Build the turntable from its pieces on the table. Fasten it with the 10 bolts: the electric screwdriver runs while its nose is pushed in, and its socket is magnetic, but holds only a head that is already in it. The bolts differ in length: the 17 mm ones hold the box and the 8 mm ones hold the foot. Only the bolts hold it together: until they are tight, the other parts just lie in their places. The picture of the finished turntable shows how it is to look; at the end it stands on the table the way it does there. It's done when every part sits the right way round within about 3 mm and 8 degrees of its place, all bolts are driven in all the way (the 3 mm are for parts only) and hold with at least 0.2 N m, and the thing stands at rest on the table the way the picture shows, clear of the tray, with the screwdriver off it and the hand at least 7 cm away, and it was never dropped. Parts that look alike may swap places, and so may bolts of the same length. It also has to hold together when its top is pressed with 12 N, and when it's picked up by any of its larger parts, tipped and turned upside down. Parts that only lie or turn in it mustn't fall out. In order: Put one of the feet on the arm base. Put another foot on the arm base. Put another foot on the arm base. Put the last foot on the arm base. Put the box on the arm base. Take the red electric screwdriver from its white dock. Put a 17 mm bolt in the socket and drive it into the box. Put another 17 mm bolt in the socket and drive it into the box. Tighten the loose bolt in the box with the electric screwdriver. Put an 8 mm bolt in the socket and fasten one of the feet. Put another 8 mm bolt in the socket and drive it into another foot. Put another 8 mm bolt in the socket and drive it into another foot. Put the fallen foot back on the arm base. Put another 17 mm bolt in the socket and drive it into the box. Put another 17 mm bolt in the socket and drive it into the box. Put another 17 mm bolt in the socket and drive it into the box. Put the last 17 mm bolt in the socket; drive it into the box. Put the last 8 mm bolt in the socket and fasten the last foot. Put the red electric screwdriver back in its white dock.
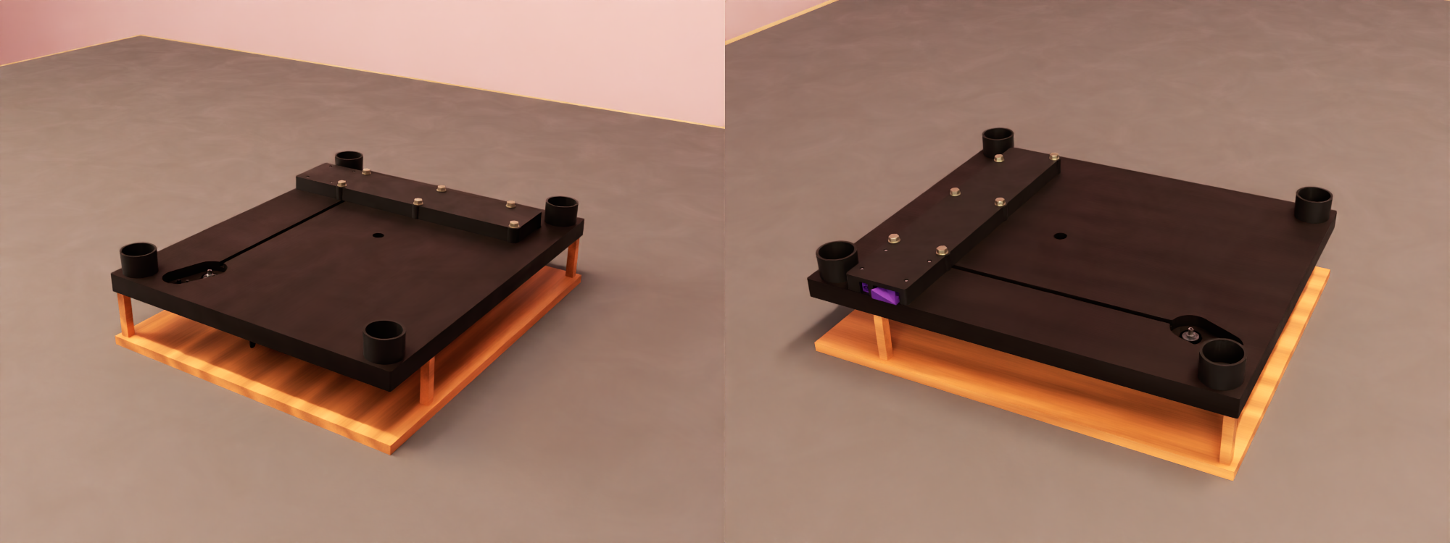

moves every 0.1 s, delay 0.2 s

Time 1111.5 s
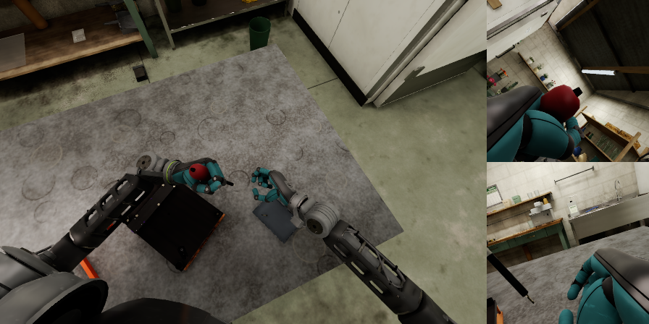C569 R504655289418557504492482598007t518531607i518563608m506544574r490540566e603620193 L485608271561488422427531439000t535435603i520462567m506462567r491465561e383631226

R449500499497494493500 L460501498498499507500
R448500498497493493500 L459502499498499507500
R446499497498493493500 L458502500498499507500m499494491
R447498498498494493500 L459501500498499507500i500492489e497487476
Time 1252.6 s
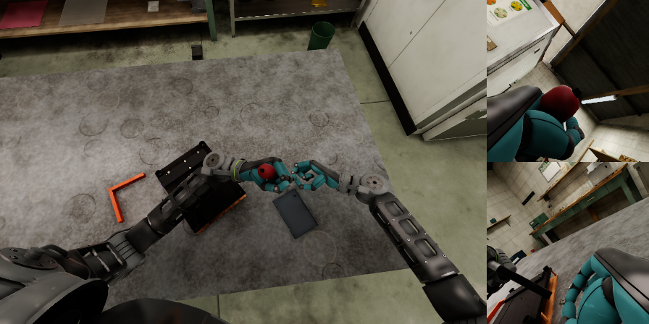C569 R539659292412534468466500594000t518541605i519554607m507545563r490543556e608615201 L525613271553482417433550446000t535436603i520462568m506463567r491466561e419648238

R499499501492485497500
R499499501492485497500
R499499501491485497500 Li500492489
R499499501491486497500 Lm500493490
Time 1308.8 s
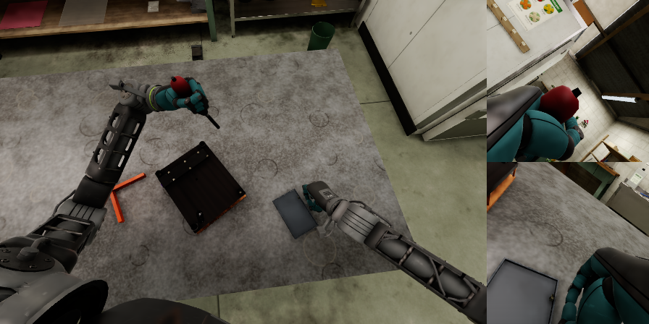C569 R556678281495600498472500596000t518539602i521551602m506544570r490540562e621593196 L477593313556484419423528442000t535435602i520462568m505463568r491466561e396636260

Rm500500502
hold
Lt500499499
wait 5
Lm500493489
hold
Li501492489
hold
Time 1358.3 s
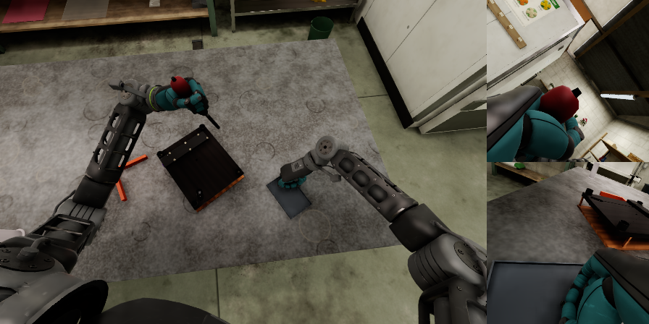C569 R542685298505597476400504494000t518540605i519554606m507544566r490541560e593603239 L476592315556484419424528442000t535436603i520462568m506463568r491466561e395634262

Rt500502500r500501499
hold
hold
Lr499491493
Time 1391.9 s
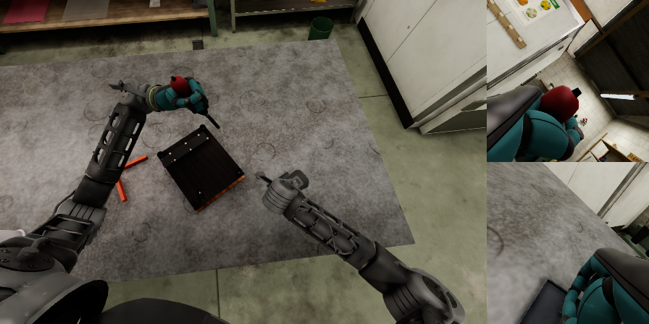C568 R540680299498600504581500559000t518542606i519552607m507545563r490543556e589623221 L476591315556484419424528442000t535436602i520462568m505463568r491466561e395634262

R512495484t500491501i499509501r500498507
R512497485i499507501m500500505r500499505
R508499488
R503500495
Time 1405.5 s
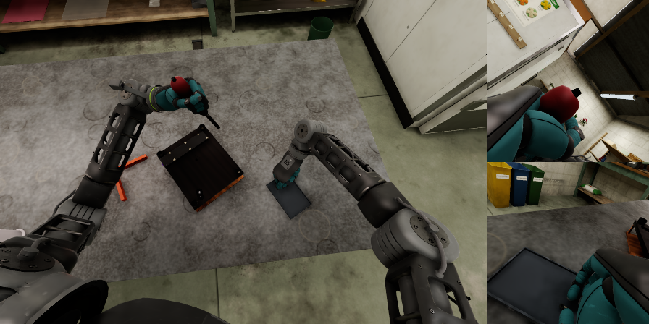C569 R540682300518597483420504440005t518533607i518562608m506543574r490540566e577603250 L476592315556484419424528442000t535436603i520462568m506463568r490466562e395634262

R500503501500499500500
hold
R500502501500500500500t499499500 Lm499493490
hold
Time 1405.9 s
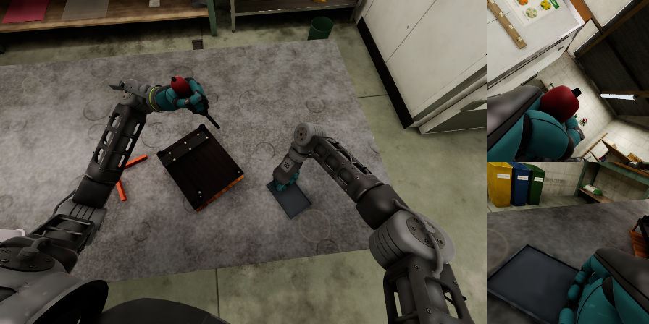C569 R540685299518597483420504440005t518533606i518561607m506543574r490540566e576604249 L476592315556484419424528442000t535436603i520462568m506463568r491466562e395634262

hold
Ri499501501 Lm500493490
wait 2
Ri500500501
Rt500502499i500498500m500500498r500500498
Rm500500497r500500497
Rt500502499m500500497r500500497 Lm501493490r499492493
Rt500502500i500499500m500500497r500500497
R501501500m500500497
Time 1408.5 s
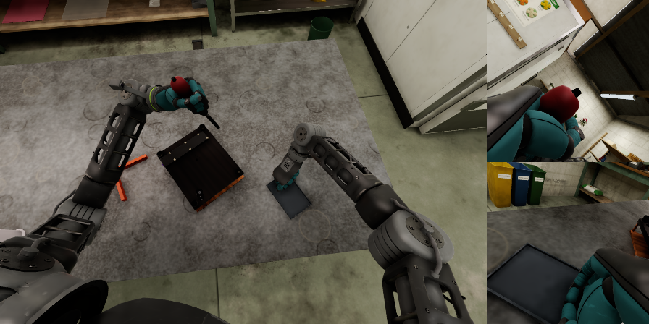C569 R539685299518597483420504440000t518539605i519556606m507544568r490541560e576604249 L476592315556484419424528442000t535436603i520462568m506463568r491466561e395634262

hold
hold
hold
hold
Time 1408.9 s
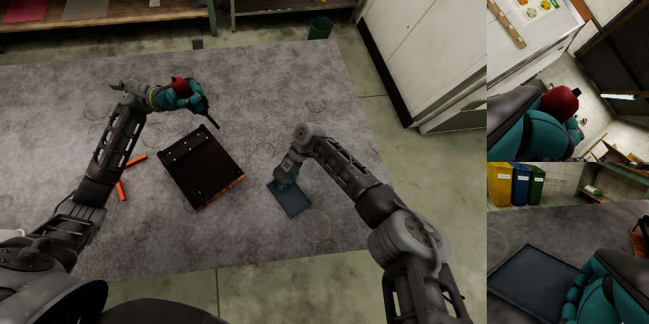C569 R539685299518597482420504440000t518539605i519555606m507544568r490541560e576604250 L476592315556484419424528442000t535436603i520462568m506463568r490466561e395634262

hold
hold
hold
hold
Rt500501500m500500499
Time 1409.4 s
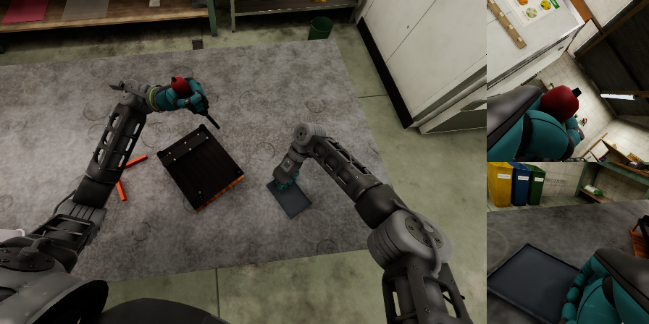C569 R539685299518597482420504440000t518539605i519555606m507544568r490541560e576604250 L476592315556484419424528442000t535436603i520462568m506463568r490466561e395634262

Rr500500499
Ri500499500
Li501492489
hold
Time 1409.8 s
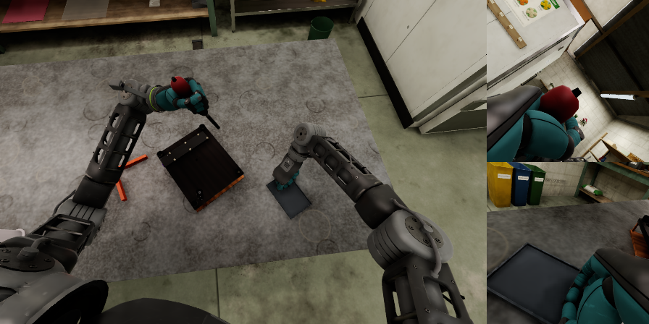C569 R539685299518597482420504440000t518540605i519555606m507544567r490542560e576604250 L476592315556484419424528442000t535436603i520462568m506463568r490466561e395634262

Lm499493490
hold
hold
hold
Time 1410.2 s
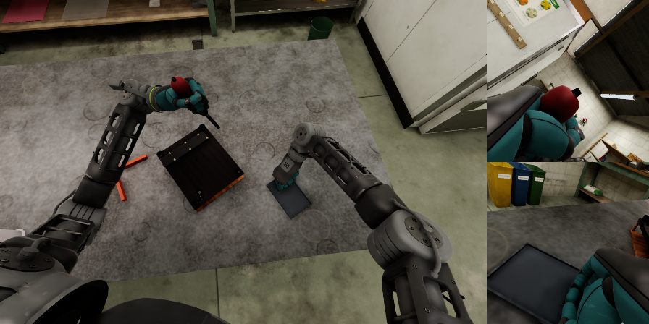C569 R539685299518597482420504440000t518540605i519554606m507544567r490541559e575604250 L476592315556484419424528442000t535436603i520462568m505463568r490466561e395634262

Lm500493490r500491494
Rt500501500
hold
Ri500499501
Lm501493490
hold
Rt500501500 Lr499492493
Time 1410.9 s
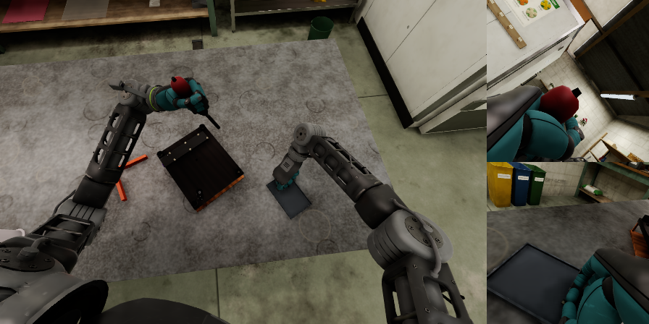C569 R539685299518597482420504440000t518540605i519554606m507544567r490541559e575604250 L476592315556484419424528442000t535436603i520462568m505463568r491466562e395634262

Ri500499500
hold
hold
hold
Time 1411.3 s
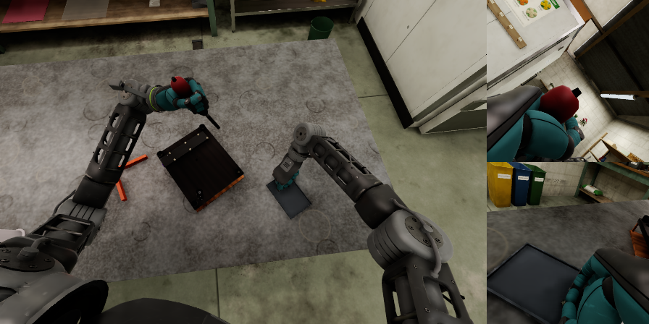C569 R539685299518597483420504440000t518540605i519554606m507544567r490541559e575604250 L476592315556484419424528442000t535436603i520462568m506463568r491466562e395634262

Rt500502500
Rm500500499
Ri500498500r500501499
Lm500493490
hold
Rt500502499
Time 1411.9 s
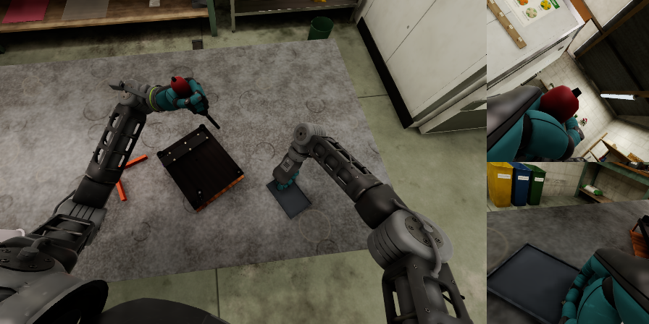C569 R539685300518597483420504440000t518541606i519554607m507544566r490542559e575604250 L476592315556484419424528442000t535436603i520462568m506463568r491466562e395634262

hold
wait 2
Li501492488
Rt500503498i501496498m500500499r500500499
Rt500504498m500501498
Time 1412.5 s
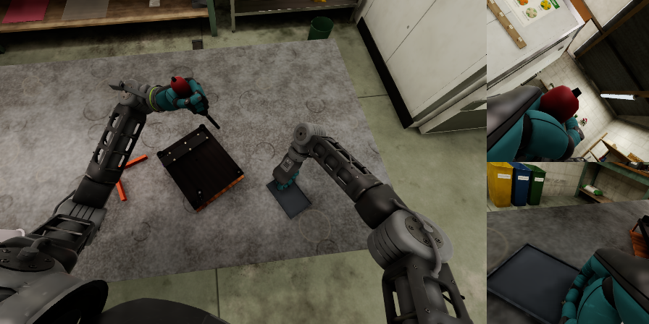C569 R539685300518597483420504440000t518541606i519554607m507544566r490542558e576604250 L476592315556484419424528442000t535436603i520462568m506463568r491466562e395634262

R500501500r500500498
R500500500
R501498499m500500499r500501499
R501495499
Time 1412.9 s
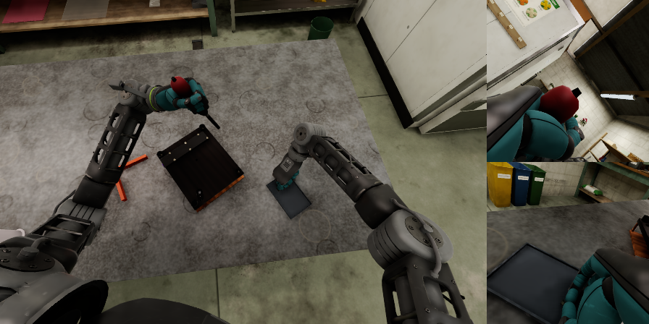C569 R539685300518597483420504440000t518541606i519554607m507545564r490542557e576604250 L476592315556484419424528442000t535436603i520462568m506463568r491466562e395634262

R501492500
R500491501
R500494501
R500497500
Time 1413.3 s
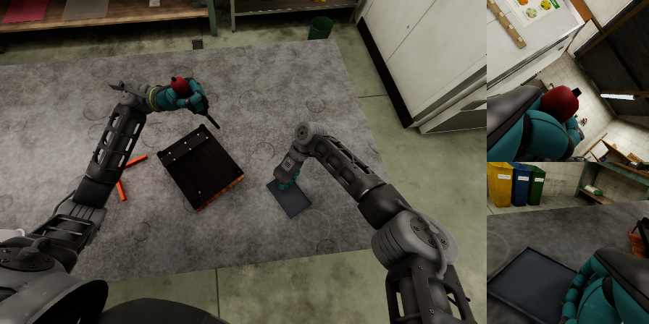C569 R540683299518597483420504440000t518541606i519554607m507545563r490543556e577603249 L476592315556484419424528442000t535436603i520462568m506463568r491466562e395634262

hold
hold
hold
hold
hold
hold
Lm499493490
hold
hold
hold
Lm500493490
hold
hold
Lm501493490
Li501492489
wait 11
Lm500493490
hold
hold
Rt501503499
hold
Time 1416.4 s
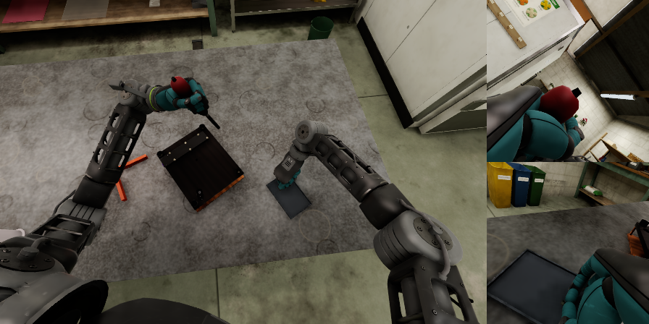C569 R540681299518597483420504440000t518541606i519554607m507545563r490543556e578603249 L476592315556484419424528442000t535436603i520462568m505463568r491466562e395634262

R500500501500501500500 Lr500492493
R500500502500505500500t500502499i500497498
R501500504500510500500m500500501r500499501
R503500506500514500500i500498499
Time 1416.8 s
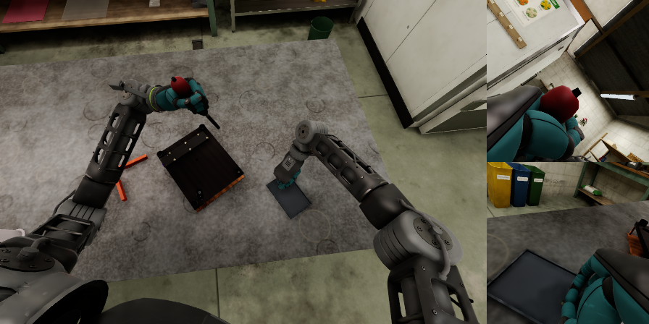C569 R540681300517597482419504441000t518540606i519554607m507545563r490543556e578603249 L476592315556484419424528442000t535436603i520462568m505463568r491466561e395634262

R504499507500517500500t500501499m500499502r500499502
R504499507500519500500m500499502 Li502492489
R503499507500519500500m500500502r500499502
R503499508500519501500m500500502e513500492 Lr499492493
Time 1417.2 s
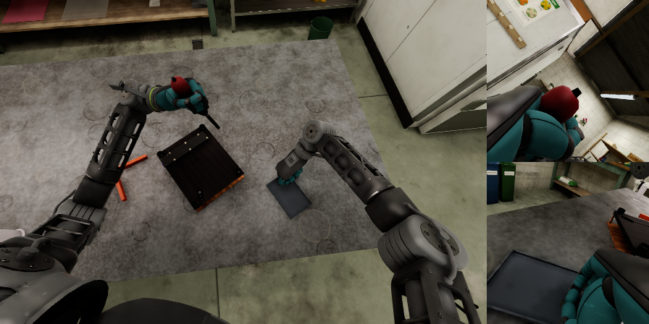C569 R541681302513597479408504460000t518540606i519554607m507544565r490542558e580604247 L476592315556484419424528442000t535436603i520462568m505463568r491466561e395634262

R503500508501519501500
R503500507501519500500r500500501
R503499507500519500500m500500501
R503499507500519500500
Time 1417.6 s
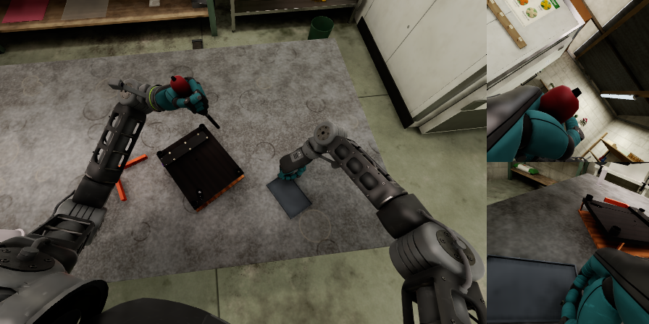C569 R542681305506597476401504488000t518540606i519553607m507544567r490541559e586604244 L476591315556484419424528442000t535436603i520462568m506463568r491466561e395634262

R504500507500519500500 Li501491489
R505500507500520500500
R503500507500519500500e512499489
R503500506500519500500
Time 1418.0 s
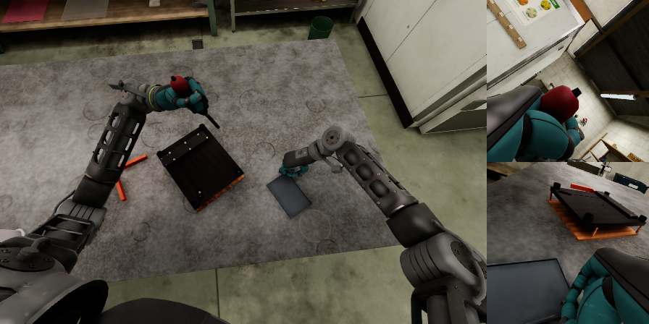C569 R543680308500597475401504516000t518540606i519553607m507544567r490541560e591605239 L476591315556484419424528442000t535436603i520462568m506463568r491466561e395634262

R503500507501519500500
R504499506501519501500
R504499506500519501500
R503500507500519500500
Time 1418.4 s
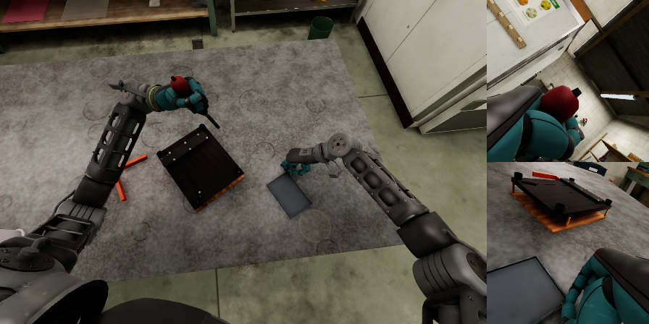C569 R544680311493597477410504543000t518540606i519553607m507544567r490541560e596605234 L476591315556484419424528442000t535436603i520462568m506463568r491466561e395634262

R501500507500519500500e509495492
R502501506500519500500 Lr499491493
R503502506501518500500
R502508504501513500500
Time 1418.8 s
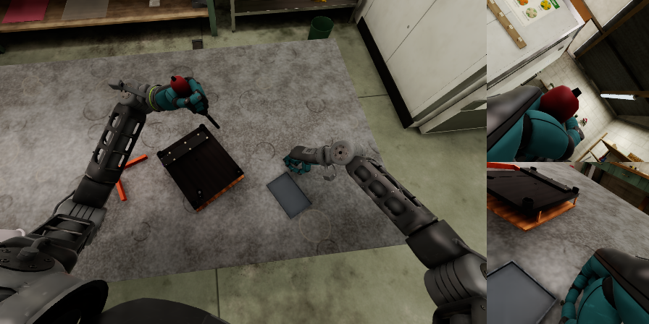C569 R545680313486597479426504567000t518540606i519553607m507544567r490541560e600604230 L476591315556484419424528442000t535436603i520462568m506463568r491466561e395634262

R500511503500508500500
R500511502500504500500 Li501492489
R500507502t500501500i500499500
Rt500501500i500499500 Lm499493490
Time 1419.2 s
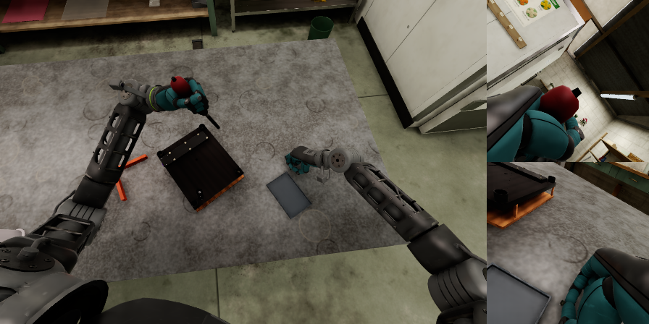C569 R545684315483597482439504579000t518540606i519553607m507544567r490541560e601605228 L476592315556484419424528442000t535436603i520462568m506463568r490466561e395634262

Rt500498500i500502500
R500500500t500496500i500504500
Rt500493501i499507500m500500501r500500501
Rt500494500i499506500m500499503r500499503
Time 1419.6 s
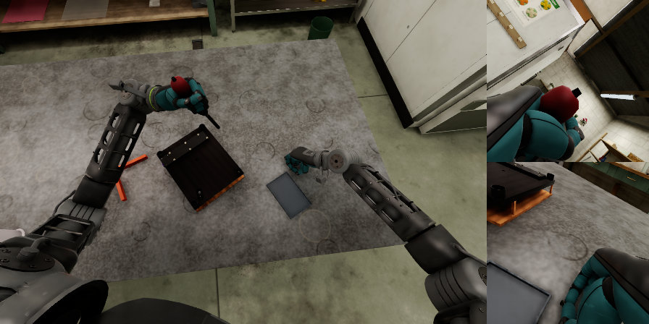C569 R545685315483597483439503579000t518539606i519554607m507544567r490541560e600606228 L476592315556484419424528442000t535436603i520462568m505463568r490466561e395634262

Rm500500505r500499504 Lm500493490
Rm499500505r500499504
Rm499500502r500500503 Lm501493490
Rm500500502r500500502 Lr500491494
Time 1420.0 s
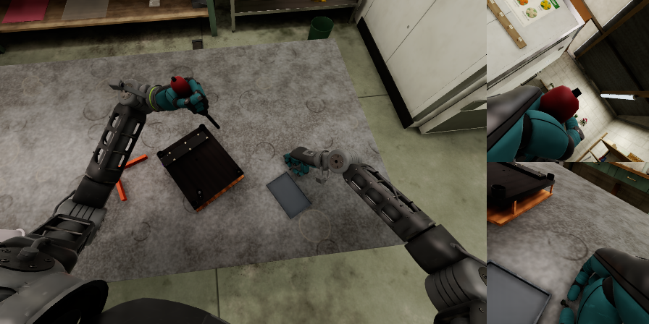C569 R545685315483597483439503579005t518533606i518561607m507543571r490540563e600606228 L476592315556484419424528442000t535436603i520462568m505463568r490466561e395634262

R501497501
R504490504501498501500
R508484507502494502500
R515484511504490504500
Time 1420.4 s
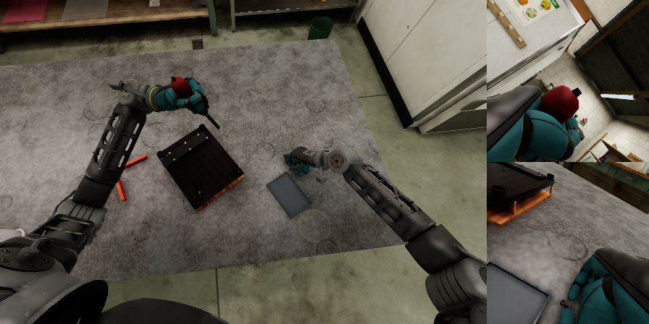C569 R546684316483597483439503579005t518533606i518561607m507543574r490540566e601605228 L476592315556484419424528442000t535436603i520462568m506463568r491466562e395634262

R516488512505489505500
R509494508503493503500
R502498503501497501500 Lr499492493
hold
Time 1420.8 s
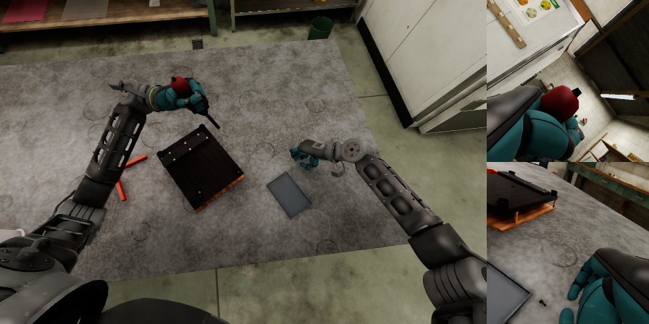C569 R551679320480597486429495570005t518533606i518561607m507543574r490540566e600606229 L476592315556484419424528442000t535436603i520462568m506463568r491466562e395634262

hold
hold
hold
hold
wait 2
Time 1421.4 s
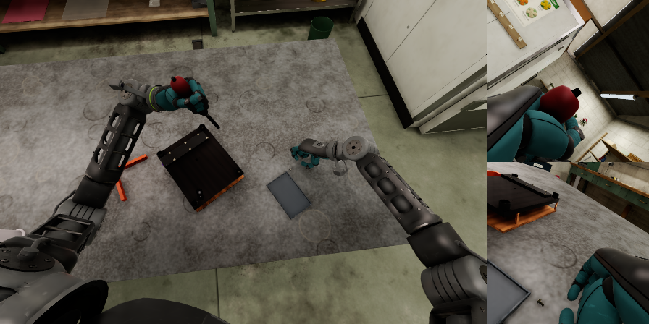C569 R551678320479597486428495569005t518533606i518561607m507543574r490540566e599606230 L476592315556484419424528442000t535436603i520462568m505463568r491466562e395634262

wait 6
Lm500493490
hold
Li501492488
hold
hold
hold
hold
hold
R499501499500502500500
R496503498500506499500
R493506495500510499500
R491507492499513499500e509496491
R489508491499514500500
R489508492500515500500
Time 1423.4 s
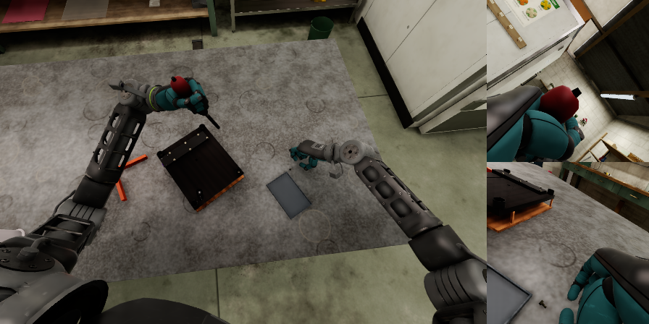C569 R550680319479597488434496575005t518533606i518561607m507543574r490540566e601606227 L476592315556484419424528442000t535436603i520462568m505463568r491466562e395634262

R490509493500512500500
R495509496500506500500
R498508499500502500500
R499507500
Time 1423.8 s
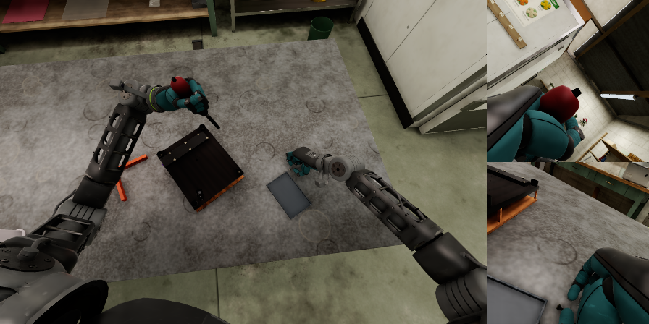C569 R545684316478597491450497587005t518533606i518561607m507543574r490540566e604605224 L476592315556484419424528442000t535436603i520462568m505463568r491466562e395634262

R499504500
Rt499500501i500500501
R499503499
Rt499499502
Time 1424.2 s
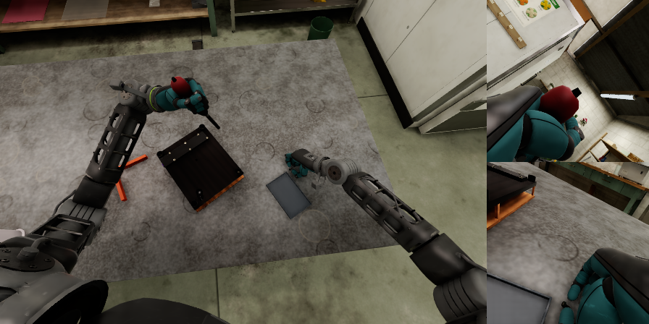C569 R545686315478597492452497588005t518533605i518561608m507543574r490540566e603606224 L476592315556484419424528442000t535436603i520462568m505463568r491466562e395634262

Rt499499502
hold
Rt498499502
hold
Rt498501502i500498500
R500504499t499502500i500497499m500500499r500500499
R500505499t500503499m500500497r500500497
Rt500503499i501497498
Rm500500497r500500497 Li501492489
R499504500m500500497r500500497
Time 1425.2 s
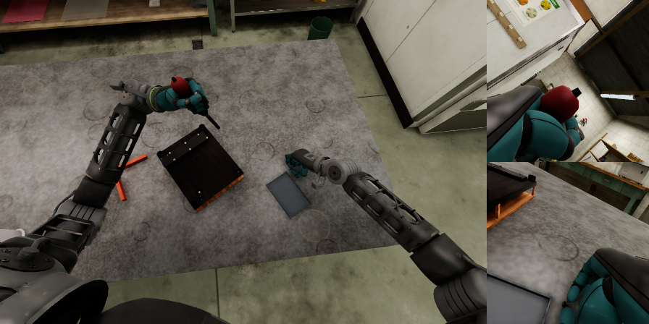C569 R545686315478597491452497588002t518534605i518559608m507543573r490540565e603606224 L476592315556484419424528442000t535436603i520462568m505463568r491466562e395634262

Ri500499500m500500497
Rt499501501m500500497r500501498
R499503499m500501498
Rt499501501i500499500r500501499
hold
